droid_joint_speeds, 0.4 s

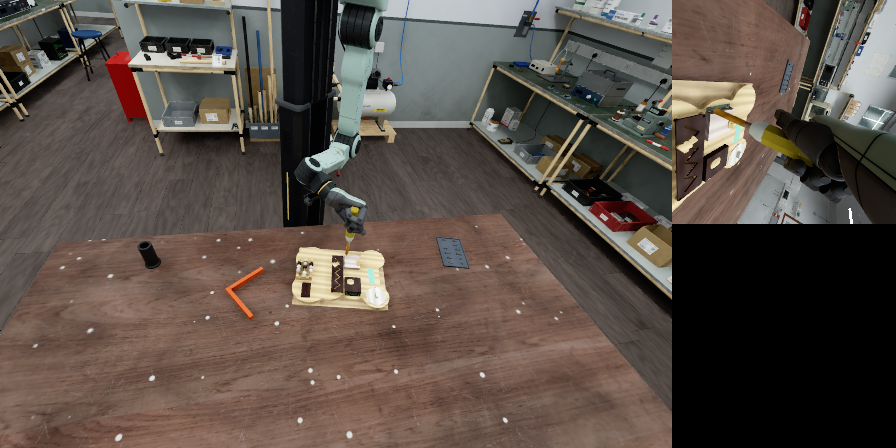R joints 80 -6 112 64 -84 -149, 361 -380 929, 65 -64 -41, 67 74 -10, 0, tips 79 115 95, 28 42 87, 7 39 69, -15 37 60. Torso joints 686. Base. Camera 618 -985 1592, -35 64 -68, 83 55 9

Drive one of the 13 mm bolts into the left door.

[-0.03, 0.00, 0.00, -0.01, 0.02, 0.02, 1.00, 0.000, 0.000, 0.000, 0.000, 0.000, 0.000, 0.000, 0.000, 0.000, 0.000, 0.000, 0.000, 0.000, 0.000, 0.000, 0.000]
